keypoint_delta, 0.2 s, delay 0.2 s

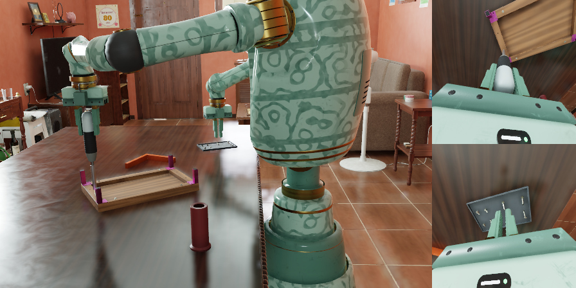R -2 434 1797, 0 100 -1, 96 0 27, 9. L -357 266 1189, 0 100 2, 100 0 -7, 32. Base. Camera 483, -1 26 97, 100 3 0

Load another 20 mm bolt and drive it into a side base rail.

R500500500495500499504500501 L499500499491500502511500501 B500500500
